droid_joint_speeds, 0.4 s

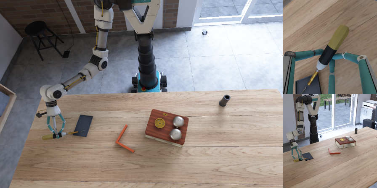R joints 26 14 30 81 22 -72 120, 669 -566 809, 68 -2 -73, -65 -46 -60, 18, tips 0 -25 198, 4 10 195, -4 10 195. Torso joints 399. Base. Camera 951 65 1808, -49 -9 -86, -2 100 -9

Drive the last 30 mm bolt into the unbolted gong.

[-0.01, -0.02, -0.01, 0.03, -0.02, 0.00, 0.01, 0.90, 0.000, 0.000, 0.000, 0.000, 0.000, 0.000, -0.002, 0.000, 0.000, 0.000, 0.000, 0.000, 0.000]
